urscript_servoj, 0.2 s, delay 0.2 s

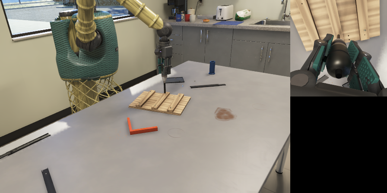R joints 157 33 -1 112 -44 -50 -32, 639 -442 935, -2 -4 -100, -75 66 -1, 33. Torso joints 528. Base. Camera 831 -1717 1374, -22 88 -42, 98 21 -6
servoj([2.7452, 0.5772, -0.0209, 1.9625, -0.7677, -0.8741, -0.5538])
rq_move(180)
set_torso([0.528])
set_base([0.000, 0.000, 0.0000])

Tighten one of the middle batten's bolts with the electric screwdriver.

servoj([2.7463, 0.6286, 0.0167, 1.9650, -0.8401, -0.8979, -0.7678])
rq_move(202)
set_base([0.000, 0.000, -0.0002])
